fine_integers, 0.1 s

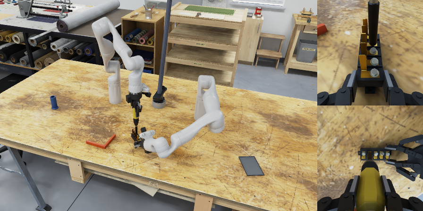R 426 -9 199, 0 1 -100, 69 72 1, 31. L 479 40 24, -60 -61 -52, -72 70 0, 36. Camera 1671 512 1078, -81 -25 -53, -31 95 3
42624,-851,19894,-11748,-29090,-202,3069,47943,4029,2442,8379,-19863,4691,3612

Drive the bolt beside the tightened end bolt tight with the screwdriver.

42607,-837,19393,-11757,-29092,-130,41,48034,4118,1858,8442,-19948,4717,2654
